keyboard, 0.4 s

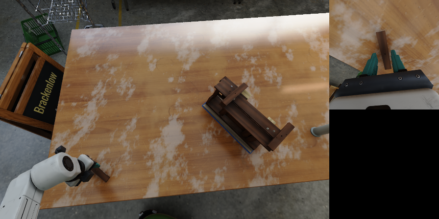R -296 668 2, 0 100 0, 57 0 82, 39. Base. Head 20 68. Camera 706, 0 93 37, 100 0 0

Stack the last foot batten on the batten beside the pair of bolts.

> d4 f20 s1
